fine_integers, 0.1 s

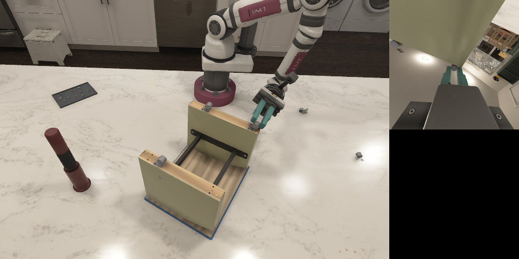R 367 76 202, 88 -44 17, 47 81 -34, 14. Camera 796 -96 610, -69 2 -72, -1 100 4
36743,7594,20248,802,14311,-6785,1420

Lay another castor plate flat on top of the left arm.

36828,7499,20250,786,14353,-6803,2920
